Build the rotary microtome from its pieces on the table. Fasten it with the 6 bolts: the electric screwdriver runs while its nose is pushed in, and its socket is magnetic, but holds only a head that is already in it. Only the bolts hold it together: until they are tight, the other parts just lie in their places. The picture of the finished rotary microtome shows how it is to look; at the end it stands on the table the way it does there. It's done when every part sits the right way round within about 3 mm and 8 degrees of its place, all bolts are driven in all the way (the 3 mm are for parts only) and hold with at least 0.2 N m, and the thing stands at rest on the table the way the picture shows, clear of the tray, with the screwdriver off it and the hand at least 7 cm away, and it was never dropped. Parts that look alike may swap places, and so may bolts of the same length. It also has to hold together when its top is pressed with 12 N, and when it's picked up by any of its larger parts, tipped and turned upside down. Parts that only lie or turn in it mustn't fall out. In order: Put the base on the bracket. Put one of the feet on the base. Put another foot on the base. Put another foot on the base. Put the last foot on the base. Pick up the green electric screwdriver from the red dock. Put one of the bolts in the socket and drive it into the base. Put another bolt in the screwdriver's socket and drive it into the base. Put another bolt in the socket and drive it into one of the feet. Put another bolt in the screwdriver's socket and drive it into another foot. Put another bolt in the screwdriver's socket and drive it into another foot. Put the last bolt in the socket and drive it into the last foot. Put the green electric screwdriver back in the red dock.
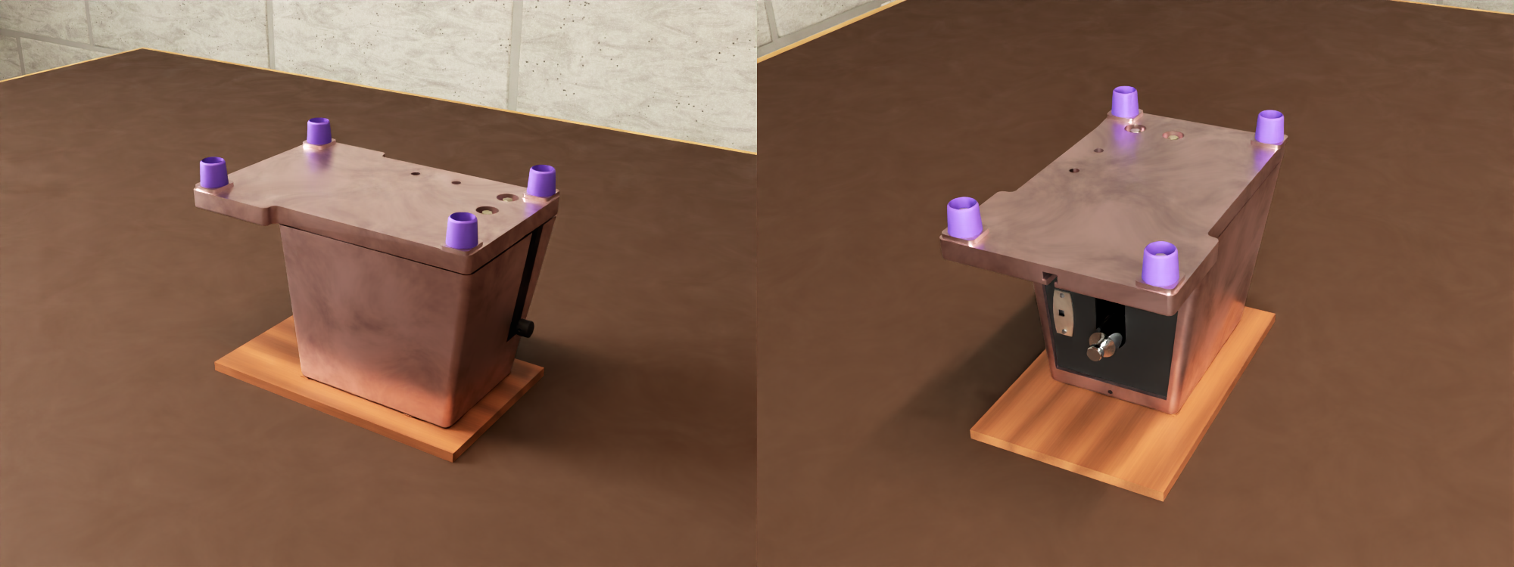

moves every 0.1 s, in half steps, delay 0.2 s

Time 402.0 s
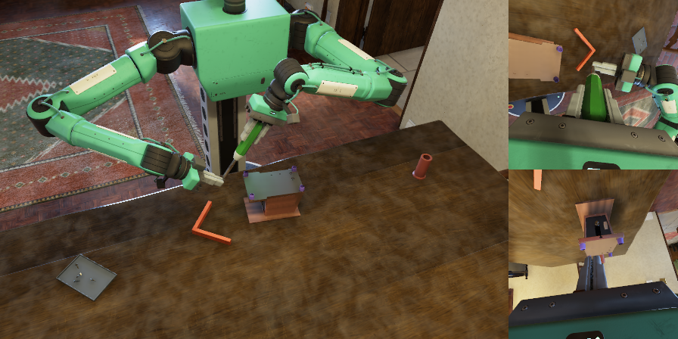C545 R483726466575562522472500596002e358687493 L503688471452587487416450477029e606673520

L497506503
L495508502
L495510502
L494510499
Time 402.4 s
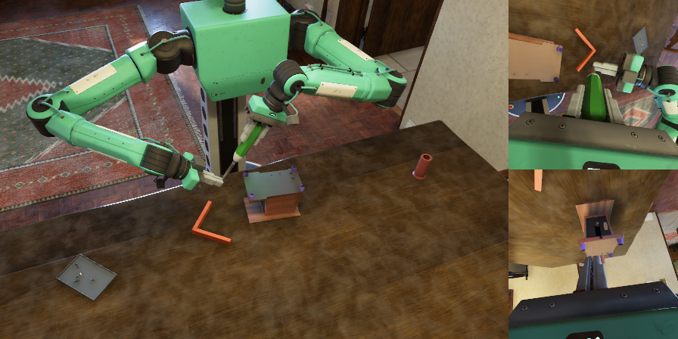C545 R483726466575562522472500596002e358687493 L503690471452587487416451477029e606674520

L493510501
L495508502
hold
R505494504
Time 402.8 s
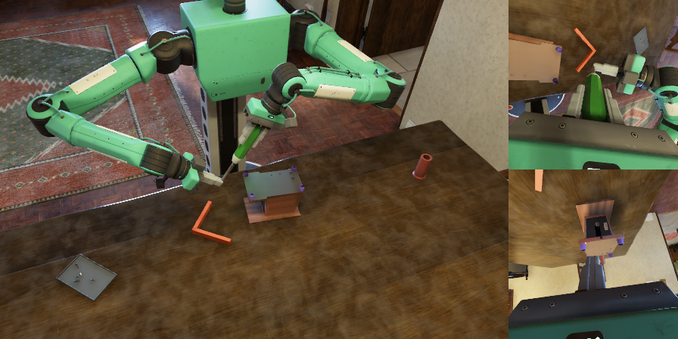C545 R483726466575563522472500596000e358687493 L502692470452587487416451477029e606675519

hold
R501498503500500500500 L500496504500500500500
hold
hold
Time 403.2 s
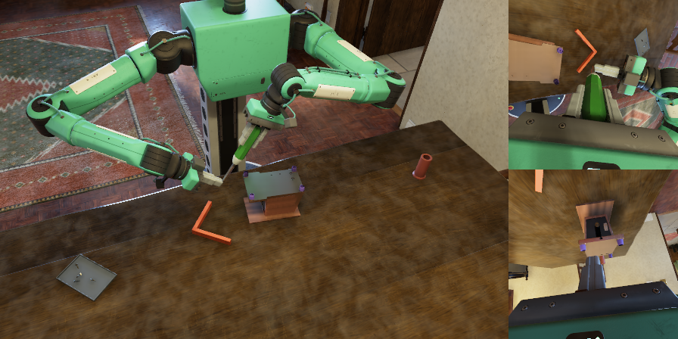C545 R483726466575563522472500596000e358687493 L502692470454588486416452476029e606674519

hold
hold
hold
L501498503
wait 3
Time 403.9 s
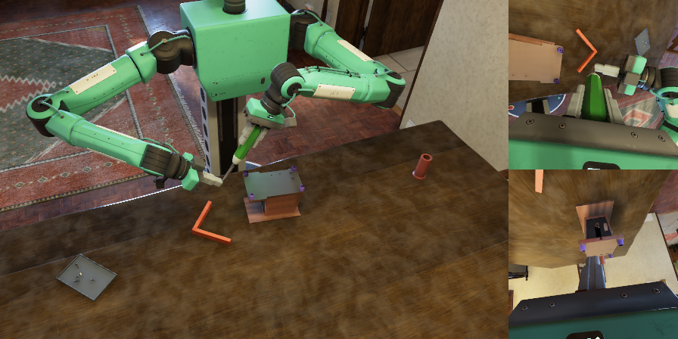C545 R483726466575563522472500596000e358687493 L502692470454588486416452476029e605674519

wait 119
L504494506
L506488507
L510482507
L511478505
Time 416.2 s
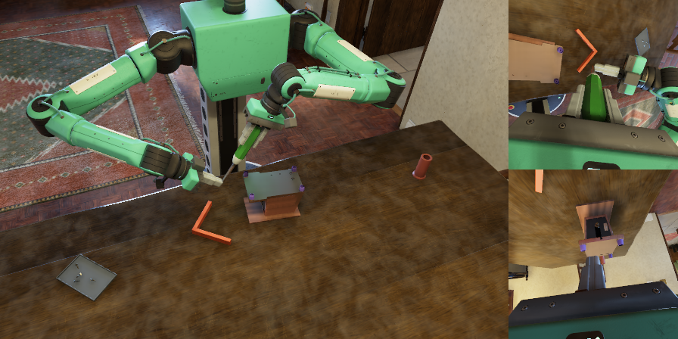C545 R483726466575563522472500596000e358687493 L502692470454588487416452476029e606674519

L511480505499500502500
L509486504
hold
L503494503
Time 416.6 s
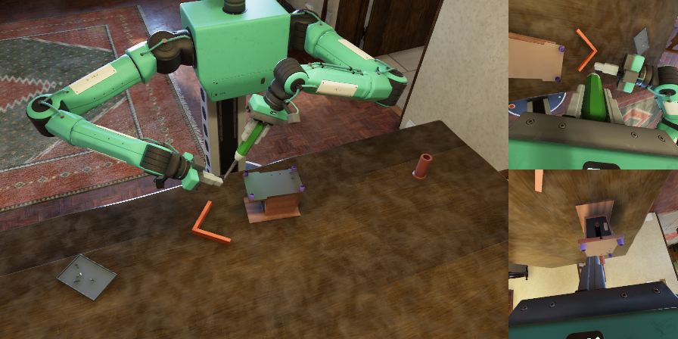C545 R483726466575563522472500596000e358687493 L504688471453587487416452476029e607673520

hold
hold
hold
hold
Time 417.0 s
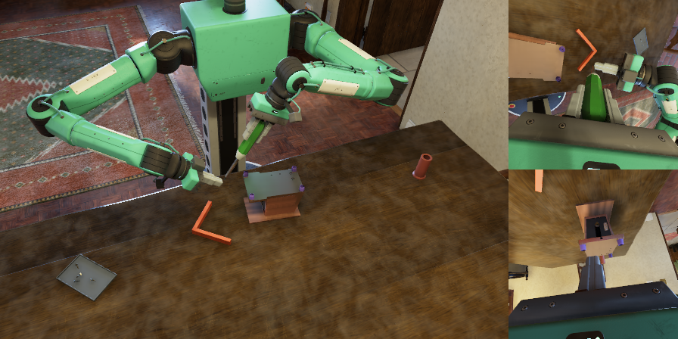C545 R483726466575563522472500596000e358687493 L505688471453587487416451476029e607673520

hold
hold
hold
hold
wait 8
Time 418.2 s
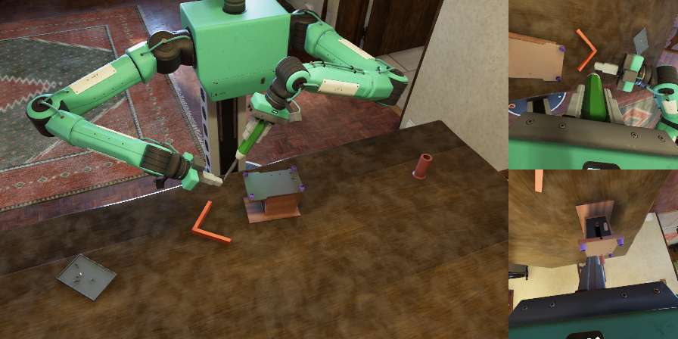C545 R483726466575563522472500596000e358687493 L505688471453587487416451476029e607673520

hold
hold
hold
hold
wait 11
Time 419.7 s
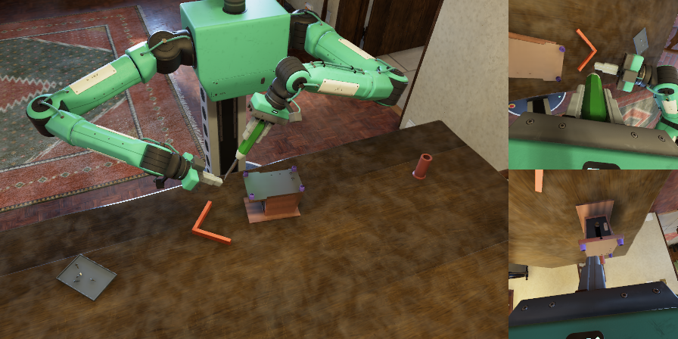C545 R483726466575563522472500596000e358687493 L505688471453587487416451476029e607673520

hold
hold
hold
hold
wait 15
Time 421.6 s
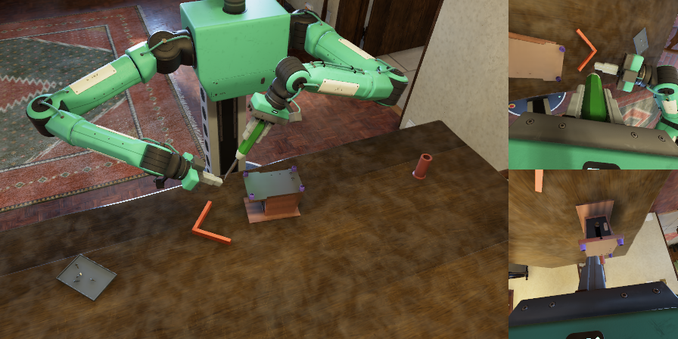C545 R483726466575563522472500596000e358687493 L505688471453587487416451476029e607673520

hold
hold
hold
hold
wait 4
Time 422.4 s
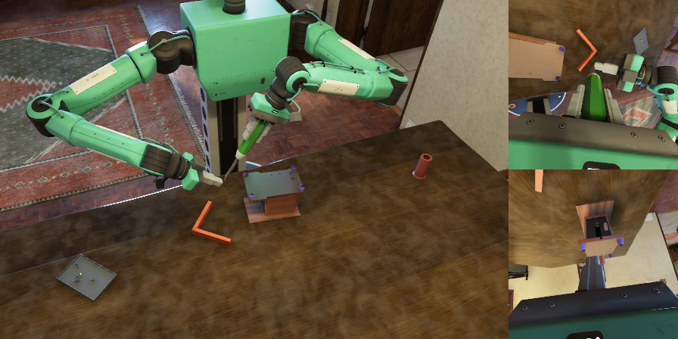C545 R483726466575563522472500596000e358687493 L505688471453587487416451476029e607673520

hold
hold
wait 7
R501496503500500500514
R497494501500500500508 L506494507501500498500
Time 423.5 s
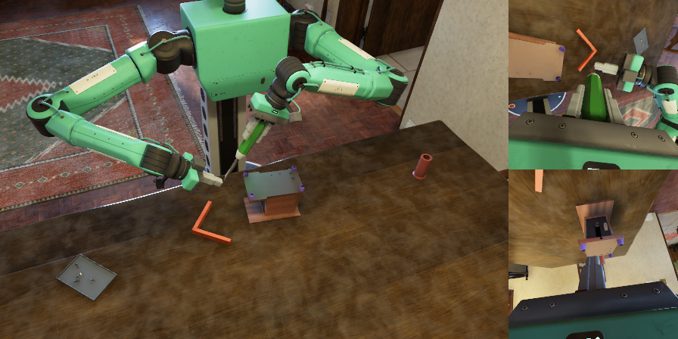C545 R483726466575563522472500596000e358687493 L505688471453587487416451476029e607673520

R489490500 L515492511502500496500
R476484494501504503500 L529490519503500493500
R464482487507508505500 L540490524503500488500
R446488479517516512500 L550490530505500485500
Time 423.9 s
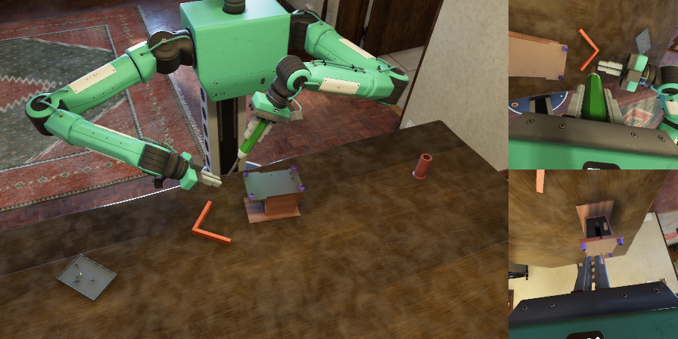C545 R481725465575563522472500596006e357686494 L506687472455588488415453476029e608672520

R431498472526526520500 L553494534506500481500
R422510464534536528500 L553500534507502479500
R419520461539544530500 L553504534507502479500
R420524459542552533500 L551506533507500479500e517476516
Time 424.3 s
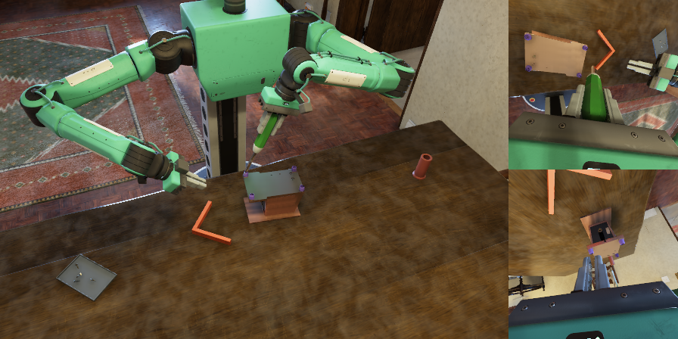C545 R469723460571567520487484598006e353682499 L516686478466594491410465474029e612668523

R422524458543556536500 L552506531505500478500
R424526459541558535500 L549510532505500478500
R423530460538560534500 L547514531507500479500
R424530459536562533500 L546520531507500479500
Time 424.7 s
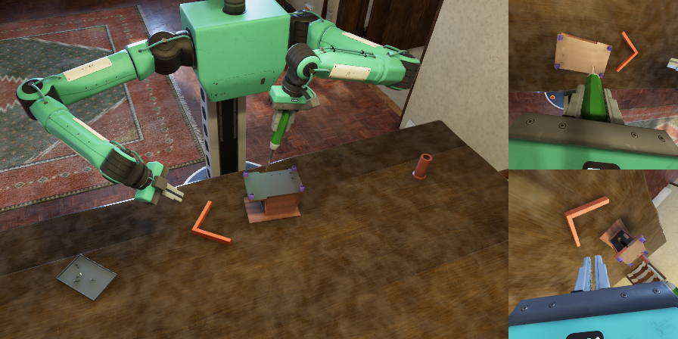C545 R455728452562576518524460588006e350679502 L526688483480598495406479474029e616663527

R427530457534564532500e502492496 L544524530506500481500e516480518
R427530457531566533500 L539526526504500486500e519470521
R427530462530566532500e504498495 L531526520504500491500
R427532462526568531500 L518524514
